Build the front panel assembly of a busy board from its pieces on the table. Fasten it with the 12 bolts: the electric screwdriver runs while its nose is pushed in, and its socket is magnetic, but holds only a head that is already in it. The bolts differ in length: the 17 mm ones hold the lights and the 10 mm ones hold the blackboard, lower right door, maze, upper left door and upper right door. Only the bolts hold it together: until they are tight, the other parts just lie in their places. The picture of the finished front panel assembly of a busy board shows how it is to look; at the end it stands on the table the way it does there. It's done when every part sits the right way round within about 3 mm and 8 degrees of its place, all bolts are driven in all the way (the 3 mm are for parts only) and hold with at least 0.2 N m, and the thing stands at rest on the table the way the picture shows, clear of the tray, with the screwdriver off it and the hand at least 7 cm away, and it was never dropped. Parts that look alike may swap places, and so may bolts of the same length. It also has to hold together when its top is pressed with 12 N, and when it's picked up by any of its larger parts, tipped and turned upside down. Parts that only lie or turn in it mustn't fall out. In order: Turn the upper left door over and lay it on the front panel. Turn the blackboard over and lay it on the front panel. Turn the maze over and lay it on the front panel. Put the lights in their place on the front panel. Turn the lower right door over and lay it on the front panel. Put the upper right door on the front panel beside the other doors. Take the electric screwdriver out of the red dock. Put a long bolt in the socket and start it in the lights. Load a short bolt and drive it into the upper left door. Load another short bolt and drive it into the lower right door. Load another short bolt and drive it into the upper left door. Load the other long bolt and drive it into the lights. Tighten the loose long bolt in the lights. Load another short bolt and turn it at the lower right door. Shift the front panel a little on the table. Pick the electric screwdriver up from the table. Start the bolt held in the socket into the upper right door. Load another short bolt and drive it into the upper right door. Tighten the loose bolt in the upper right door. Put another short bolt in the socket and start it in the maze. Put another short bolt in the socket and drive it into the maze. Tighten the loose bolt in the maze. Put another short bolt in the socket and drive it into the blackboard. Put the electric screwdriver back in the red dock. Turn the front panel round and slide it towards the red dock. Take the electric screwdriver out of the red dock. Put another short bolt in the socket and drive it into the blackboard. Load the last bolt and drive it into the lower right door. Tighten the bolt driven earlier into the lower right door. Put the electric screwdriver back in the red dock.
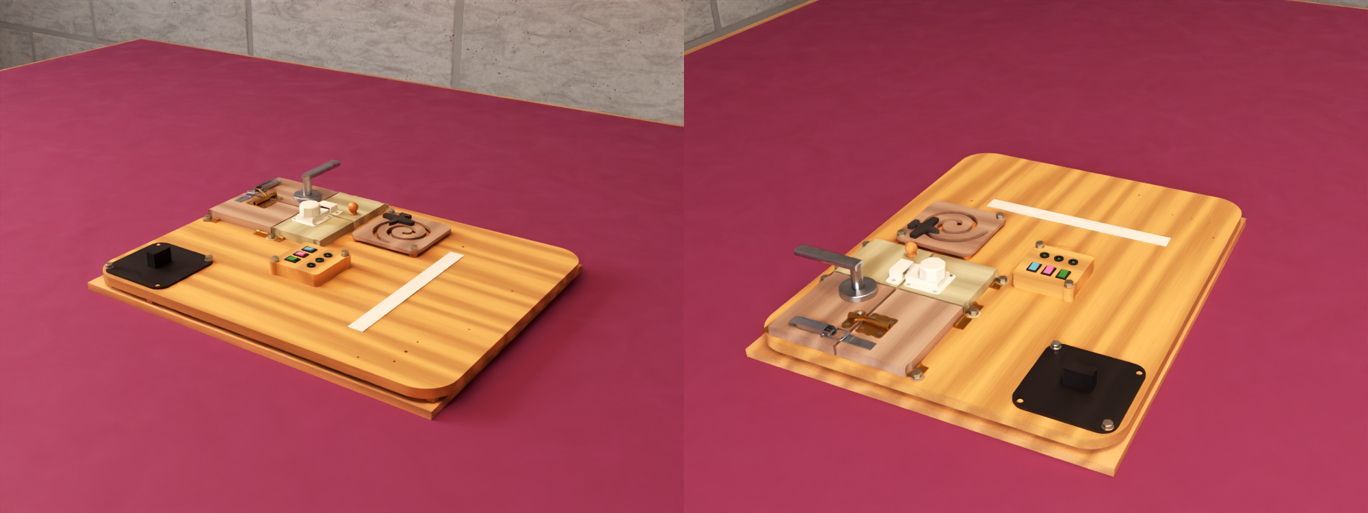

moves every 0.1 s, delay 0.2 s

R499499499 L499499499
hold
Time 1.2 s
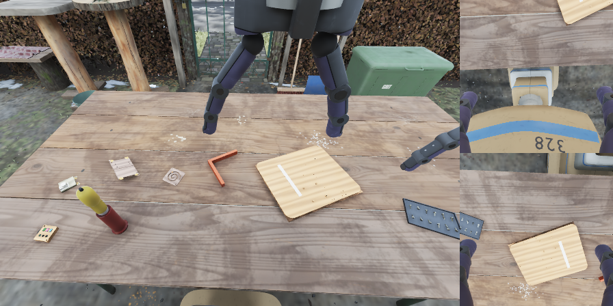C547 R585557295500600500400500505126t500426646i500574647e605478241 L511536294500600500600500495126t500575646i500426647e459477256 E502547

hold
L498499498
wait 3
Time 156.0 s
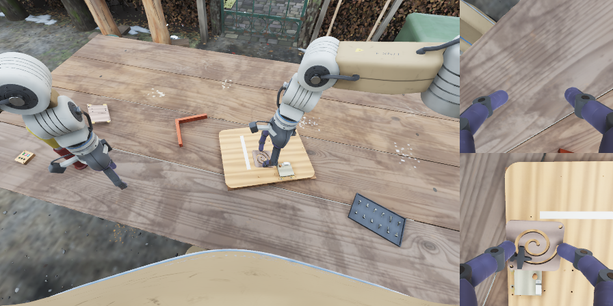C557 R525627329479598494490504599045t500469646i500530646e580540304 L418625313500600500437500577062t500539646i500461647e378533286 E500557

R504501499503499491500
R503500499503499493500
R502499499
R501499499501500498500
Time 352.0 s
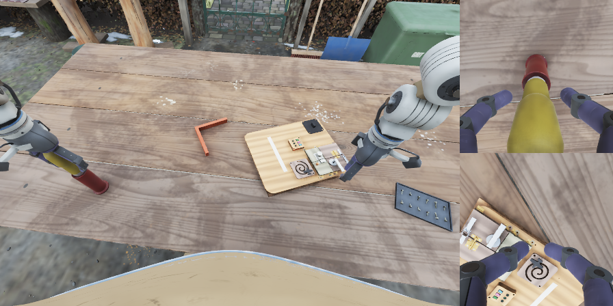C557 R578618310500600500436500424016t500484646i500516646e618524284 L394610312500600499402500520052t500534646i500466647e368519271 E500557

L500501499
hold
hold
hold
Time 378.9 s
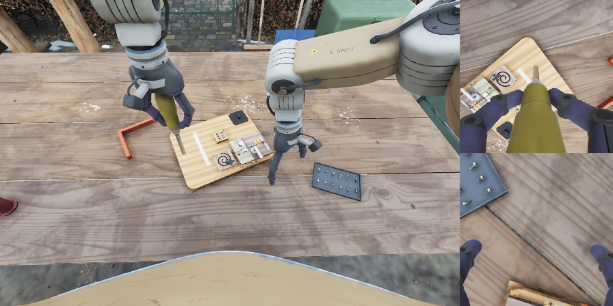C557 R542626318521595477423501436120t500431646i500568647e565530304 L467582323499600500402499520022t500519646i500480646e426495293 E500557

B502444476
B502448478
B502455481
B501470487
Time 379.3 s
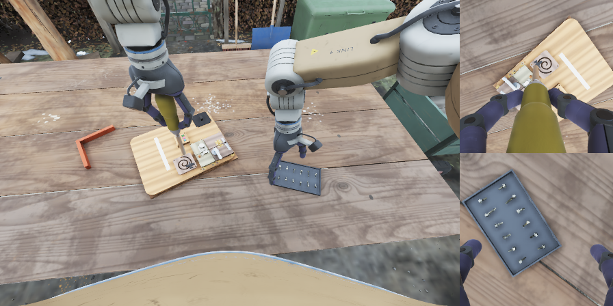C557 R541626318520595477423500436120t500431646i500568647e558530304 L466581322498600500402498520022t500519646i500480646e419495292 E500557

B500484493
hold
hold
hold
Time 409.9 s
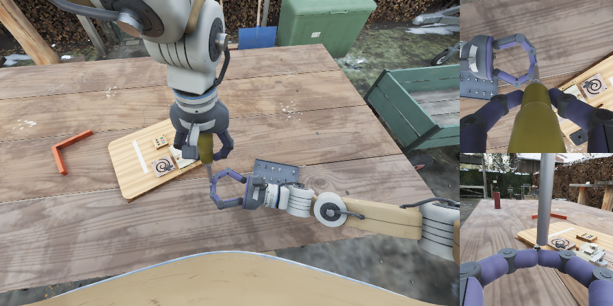C557 R484621302402501519519500598000t500495629i500507630e599593265 L486585303498600499400498504022t500519646i500481646e436497295 E500557

L499499498500484500500
L500499499500484500500
L500499499500484500500
L500499498500486500500
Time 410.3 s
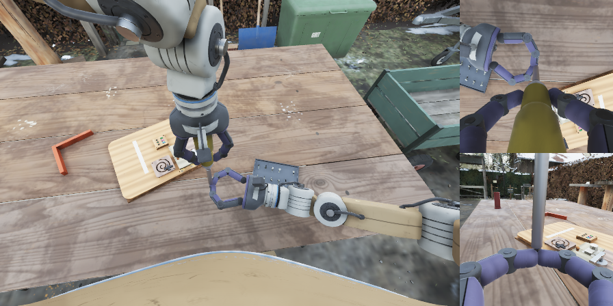C557 R484621302402501519519500598000t500495629i500507630e599593265 L486586302498600498403498476022t500519646i500481646e436498295 E500557

L499499497500492500500
hold
L498499498
L498499499
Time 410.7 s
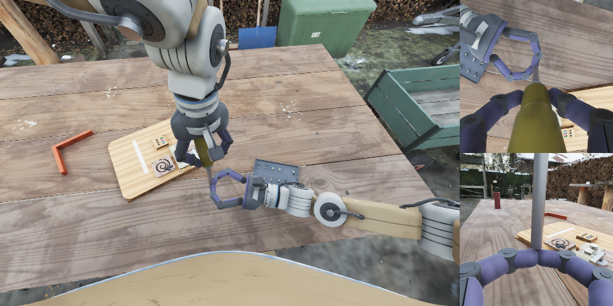C557 R484621302402501519519500598000t500495629i500506630e599593265 L486586301498600498408497461022t500519646i500481646e436499296 E500557

L498499500
hold
L499499500
L500499499
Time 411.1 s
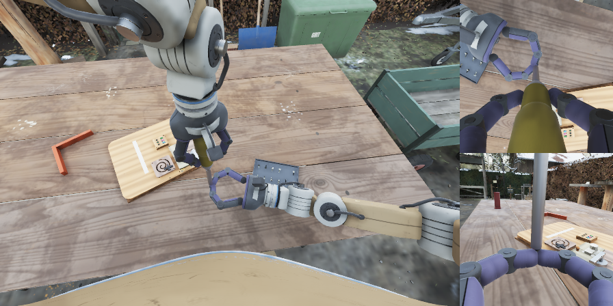C557 R484621302402501519519500598000t500494629i500506630e599593265 L485586302498600498408497461022t500519646i500481646e436499296 E500557

L501499498
hold
L499499497i500543471
hold
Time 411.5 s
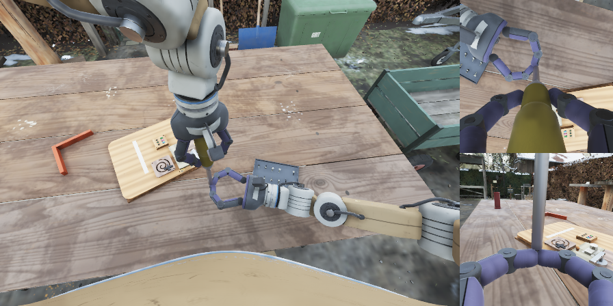C557 R484621302402501519519500598000t500494629i500507630e599593265 L486586302498600498408497461022t500519646i500481646e436499296 E500557

L498499498
L498499499
L499499499
L500499499
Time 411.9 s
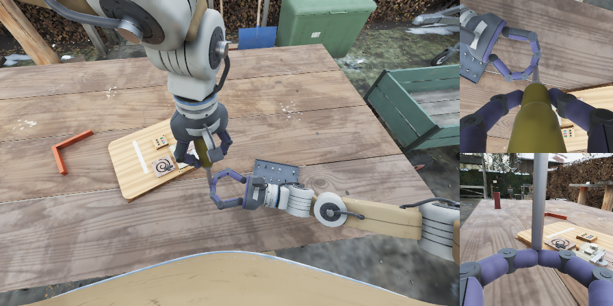C557 R484621302402501519519500598000t500494629i500506630e599593265 L486586301498600498408497461022t500519646i500481646e436499296 E500557

hold
hold
hold
hold
hold
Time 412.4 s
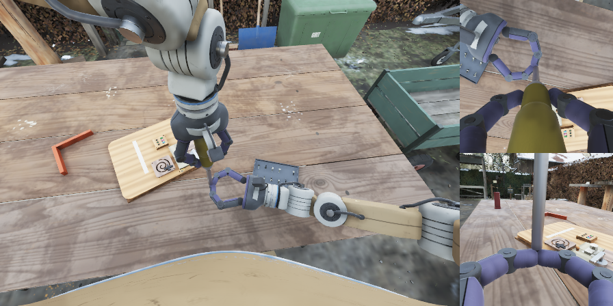C557 R484621302402501519519500598000t500494629i500507630e599593265 L486586301498600498408497461022t500519646i500481646e436499296 E500557

hold
L499498499500506499500
L499498499500513499500
L499498499500517500500
L499498499500518500500
Ri500495497 L499499499500518500500
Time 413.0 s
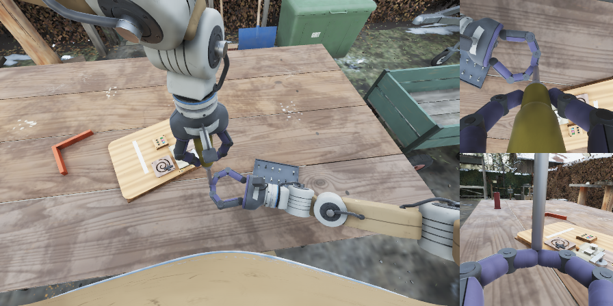C557 R484621302402501519519500598000t500494629i500507630e599593265 L486586302498600499405498470022t500519646i500481646e436499296 E500557

L499499498500518500500e500496497
L499498498500518500500
Rt500502498i500494496 L499498499500518499500
Rt500503498i500493496 L499498499500518499500
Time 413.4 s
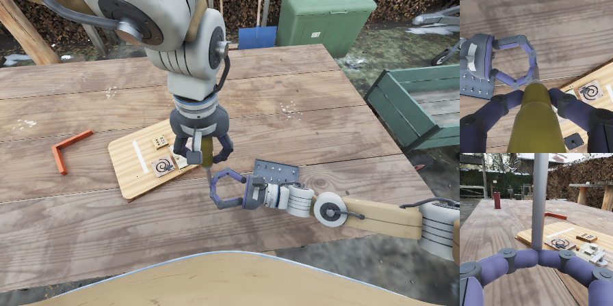C557 R484621302402501519519500598000t500495629i500506630e599593265 L486586302497600499400497496022t500519646i500481646e436497295 E500557

Ri500492495 L499499499500517500500
Rt500504498 L499499499500517500500
L499498499500517500500
Rt500502499i500496497 L499498499500518500500
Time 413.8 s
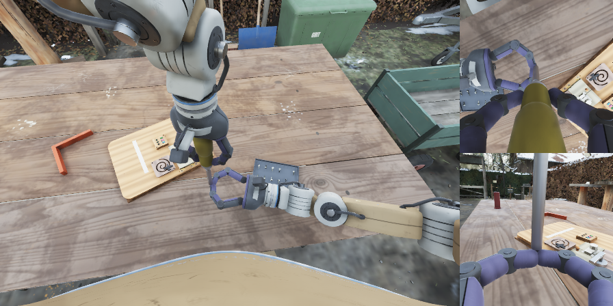C557 R485621302402501519519500598000t500495628i500506630e599593265 L486586302498600500403498526022t500519646i500481646e436496294 E500557

Ri500495497 L499499499500518500500e501496497
Ri500494496 L499499499500518500500
Rt500503498i500493495 L499498499500518499500
Ri500492495 L499498499500517499500
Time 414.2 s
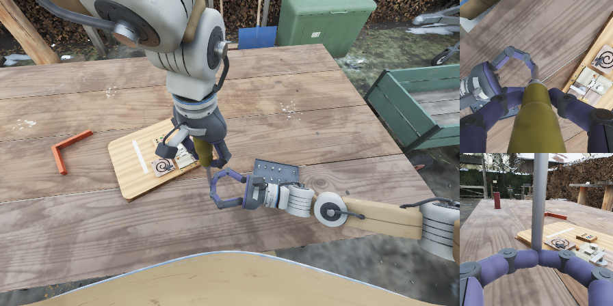C557 R484621302402501519519500598000t500495628i500506630e599593265 L485586302497600500414498551022t500519646i500481646e437495293 E500557

L499499498500517500500
Rt500503499i500493496 L499499498501518500500
L499498498501517499500
L500498499500506499500
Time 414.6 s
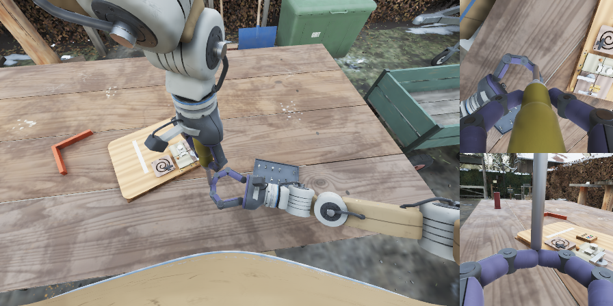C557 R485621302402501519519500598000t500495628i500506630e599593265 L485586302498600500430498572022t500519646i500481646e437494292 E500557

Rt500504498i500493496 L500498499500491500500
L500499499500483500500
L500499499500482499500e500502502
Rt500503499i500494497 L500499499500482499500
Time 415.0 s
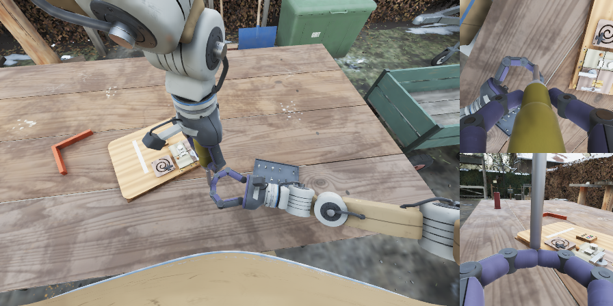C557 R485621302402501519519500598000t500495629i500505630e599593265 L486586302498600501434498575022t500519646i500481646e437493292 E500557

Rt500502499i500496498 L500498499500482499500
L500499499500482499500i500543472
L499499499501482499500
L499499499501483499500
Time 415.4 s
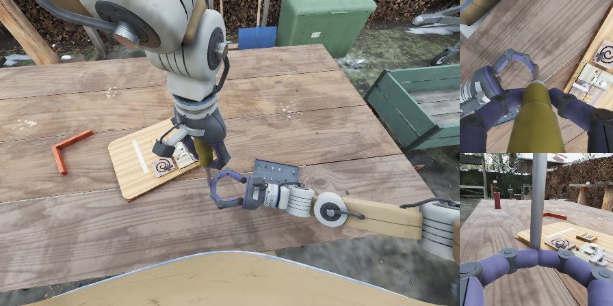C557 R485621302402501519519500598000t500495629i500506630e599593265 L486586302497600500414498552022t500519646i500481646e437494293 E500557

L499498499500482499500
L499498499500482500500
L499499499500482500500
L500499498500483499500
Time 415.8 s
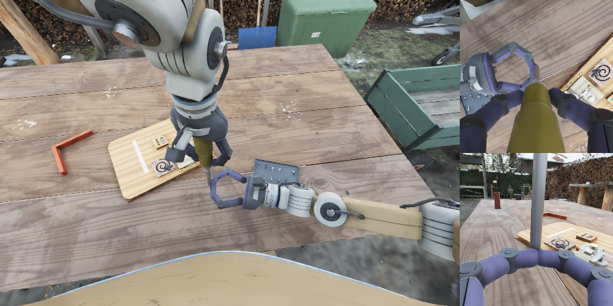C557 R485621302402501519519500598000t500495629i500506630e599593265 L485586302497600499404498527022t500519646i500481646e436496294 E500557

Ri500495497 L500499498500482499500
L500499499500482499500e499501501
L500499499500482499500
Rt500503499i500494497 L500498499501483500500
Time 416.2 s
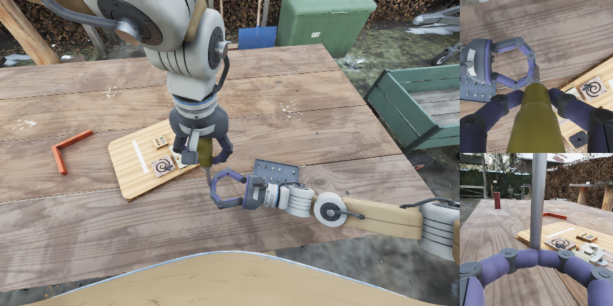C557 R485621302402501519519500598000t500495629i500505630e599593265 L485586301497600499400497500022t500519646i500481646e436498295 E500557

Rt500504498i500493496 L500499499500483500500
L500499499500482499500
Rt500502499i500496498 L499498499500483499500
Ri500495497 L499498499500489499500
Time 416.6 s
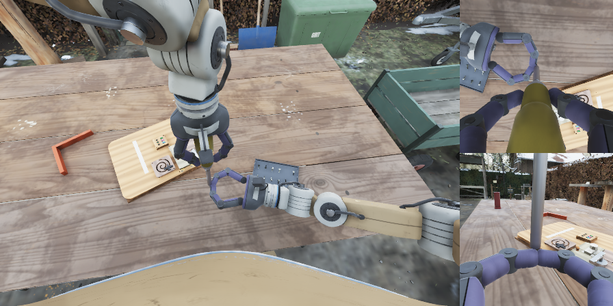C557 R485621302402501519519500598000t500496629i500505630e599593265 L486586302497600498404497474022t500519646i500481646e436498295 E500557

Rt500503499i500494497 L499499498500495499500
Rt500503498i500493496 L499498498
Rt500504498
L500497499
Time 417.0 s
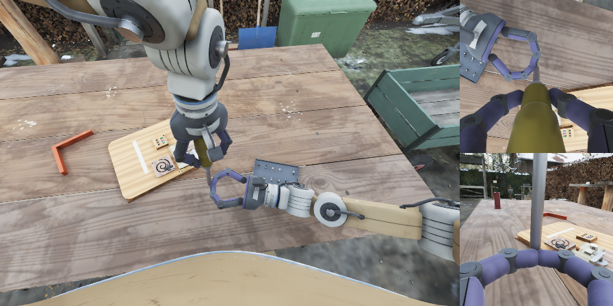C557 R485621302402501519519500598000t500496629i500505630e599593265 L485586301498600498408497460022t500519646i500481646e436499296 E500557

hold
hold
Ri500492496
hold
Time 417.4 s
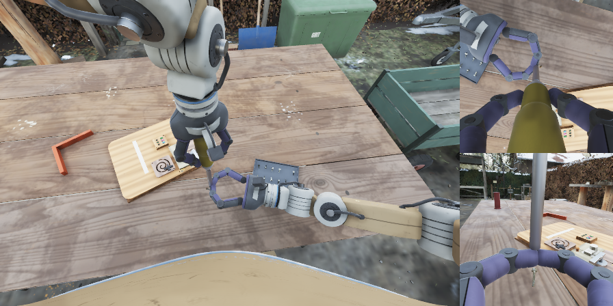C557 R484621302402501519519500598000t500496629i500505630e599593265 L486586301498600498408497461022t500519646i500481646e436499296 E500557

Ri500492495
Ri500492495
hold
hold
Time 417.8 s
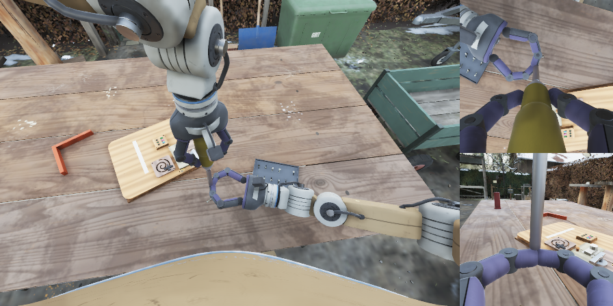C557 R484621302402501519519500598000t500495629i500505631e599593265 L486586301498600498408498461022t500519646i500481646e436499296 E500557

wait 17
R501498499t500507495i500488492
R506497498501499499500t500513491i500480485 L499496499
R512496497503498497500t500514490i500479483 L498493499e500493496
R519496497506495494500t500508493i500486489 L494490499500502500500
R523497497510492490500t500496498i500500497 L487490499500505500500
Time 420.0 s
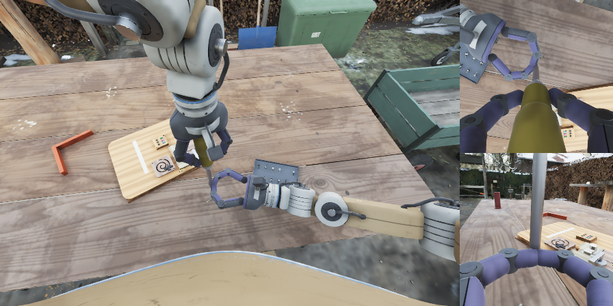C557 R485621302402501519519499598000t500496629i500505630e600592265 L486586301498600498408498461022t500519646i500481646e435499296 E500557

R523498498515488485500t500488501i500511500 L475491499500508500500
R522499499518484482500t500491501i500509501 L465493499500511500500
R521499500519481481500t500486502i500515502 L457496499500513500500
R521499500520480481500t500494501i500507501 L452497500500515500500e457497492
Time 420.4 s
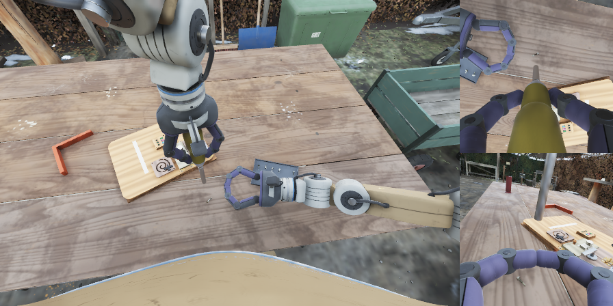C557 R494620301401511511510486599000t500494628i500505629e608583270 L482583302498600498406498465022t500519646i500481646e429496294 E500557

R520500499520479481500t500488501i500512500 L452498500500515500500
R520499498520478481500t500495500i500505500 L451498500500516501500
R520499499518477482500t500488501i500512500 L453498500500516501500
R520500499518475483500t500496499i500505500e486463527 L454497499501515500500e462500482
